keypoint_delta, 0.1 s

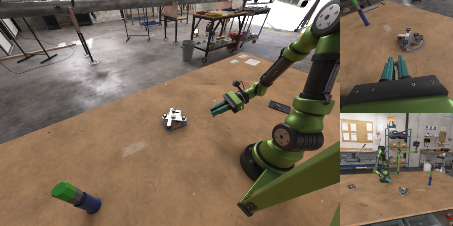R 217 435 453, -86 49 -17, -19 0 98, 14. Camera 550, 0 70 71, 100 0 0

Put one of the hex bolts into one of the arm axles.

R449511507502473466494473454
